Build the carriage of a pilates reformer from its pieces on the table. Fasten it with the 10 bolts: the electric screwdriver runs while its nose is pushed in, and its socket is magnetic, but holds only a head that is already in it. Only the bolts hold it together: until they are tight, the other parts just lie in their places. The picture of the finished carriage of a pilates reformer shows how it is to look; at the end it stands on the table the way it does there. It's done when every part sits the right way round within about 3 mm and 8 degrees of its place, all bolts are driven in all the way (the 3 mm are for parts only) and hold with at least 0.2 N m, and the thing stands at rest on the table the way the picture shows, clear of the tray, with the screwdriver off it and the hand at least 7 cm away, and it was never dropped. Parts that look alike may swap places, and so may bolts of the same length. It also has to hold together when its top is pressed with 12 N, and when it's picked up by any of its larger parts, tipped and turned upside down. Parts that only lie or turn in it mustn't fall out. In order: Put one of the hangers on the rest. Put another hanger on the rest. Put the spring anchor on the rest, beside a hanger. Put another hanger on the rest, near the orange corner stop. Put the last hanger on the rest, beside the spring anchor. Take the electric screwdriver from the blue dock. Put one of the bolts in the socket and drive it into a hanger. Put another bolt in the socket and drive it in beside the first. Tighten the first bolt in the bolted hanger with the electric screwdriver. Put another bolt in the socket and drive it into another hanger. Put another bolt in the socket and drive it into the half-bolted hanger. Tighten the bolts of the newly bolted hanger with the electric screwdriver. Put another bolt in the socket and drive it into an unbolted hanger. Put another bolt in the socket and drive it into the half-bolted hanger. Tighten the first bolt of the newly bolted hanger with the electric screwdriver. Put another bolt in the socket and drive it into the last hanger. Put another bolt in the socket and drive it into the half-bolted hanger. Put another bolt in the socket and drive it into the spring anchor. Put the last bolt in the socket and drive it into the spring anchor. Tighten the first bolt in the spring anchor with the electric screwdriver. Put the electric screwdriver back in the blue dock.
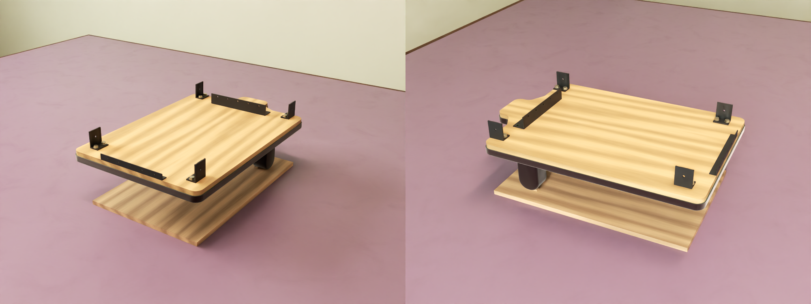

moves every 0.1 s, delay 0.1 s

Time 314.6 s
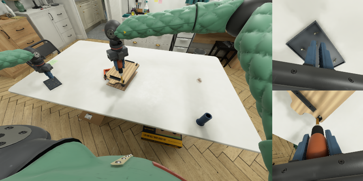C550 R474595380502600497584500555035e593518345 L319642410500600500600500501008e313549288

hold
hold
hold
hold
hold
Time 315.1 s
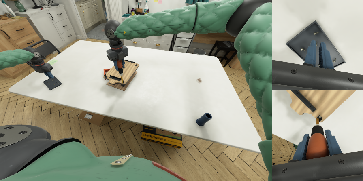C550 R474595380502600498584499555035e593518345 L319642409500600500600500501008e313549288

hold
hold
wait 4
R501500498
R501506499e492505503
R501508499500501500500
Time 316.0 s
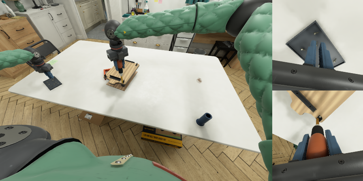C550 R474595380502600497584499555035e593518345 L319642409500600500600500501008e313549288

R501499499
R501494499500501499500
R501495499500502499500
R501497498500503500500
R501497498501503500500
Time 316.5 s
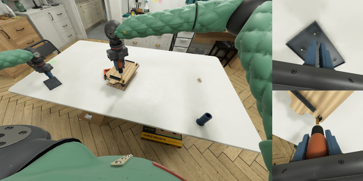C550 R474595380502600497585499553035e593517345 L319642410500600500600500501008e313549288

R501497498501503500500
R501498499500503500500
R501498499500503500500
hold
hold
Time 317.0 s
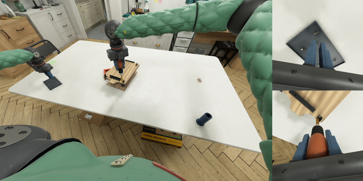C550 R474595380502600498588499548035e593517345 L319641410500600500600500501008e313549288

R501498499500500499500
hold
hold
R501498498
hold
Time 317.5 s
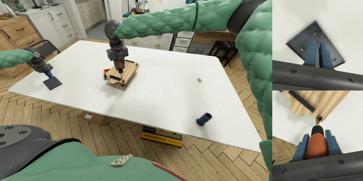C550 R474595380502600497588499547035e593517345 L319642410500600500600500501008e313549288

hold
hold
hold
hold
hold
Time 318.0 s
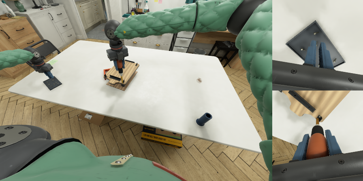C550 R474595380502600498588499548035e593516345 L319641410500600500600500501008e313549288

hold
R501502499
R501508499
R501505499
R501496499500501500500
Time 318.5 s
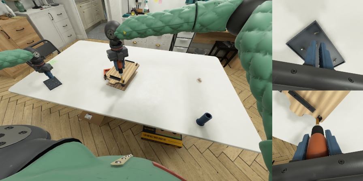C550 R474596380502600498588499548035e593517346 L319641410500600500600500501008e313549288

R501494499500502500500
R501496499500502500500
R501497498500502500500
R501497498501503500500
R501497498501504500500
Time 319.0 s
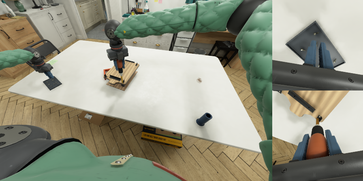C550 R474595380502600497589499545035e593517345 L319642410500600500600500501008e313549288

R501497498500504500500
hold
hold
hold
hold
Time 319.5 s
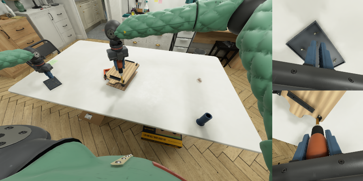C550 R474595380502600498591499541035e593516345 L319641409500600500600500501008e313549288

hold
hold
hold
R500503499
R500508499500501499500
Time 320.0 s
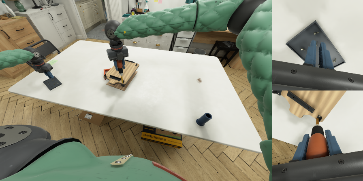C550 R474595380502600498591499541035e593516345 L319641409500600500600500501008e313549288

R500503499
R501495499500501500500
R501494499
R501496499500502500500
R501496498500503500500
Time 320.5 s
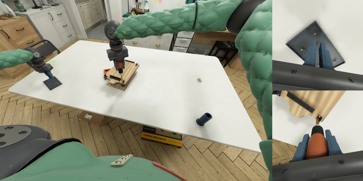C550 R474596380502600498592499539035e593516345 L319642410500600500600500501008e313549288

R501497498500504500500
R501497498500504500500
R501497498500503500500
R501497498500502500500
hold
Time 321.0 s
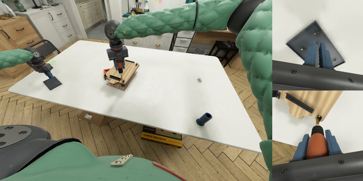C550 R474595380502600498594499534035e593516345 L319641409500600500600500501008e313549288

hold
hold
hold
hold
hold
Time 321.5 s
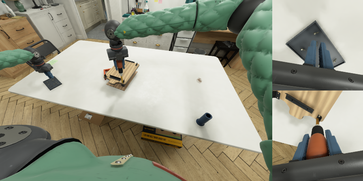C550 R474595380502600498595499533035e593516345 L319641409500600500600500501008e313549288

hold
hold
hold
hold
hold
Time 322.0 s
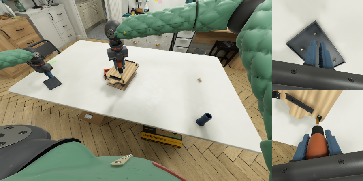C550 R474595380502600498594499533035e593516345 L319641409500600500600500501008e313549288

R501498499
R501504499
R501508498
R501502498
R501493499500501500500
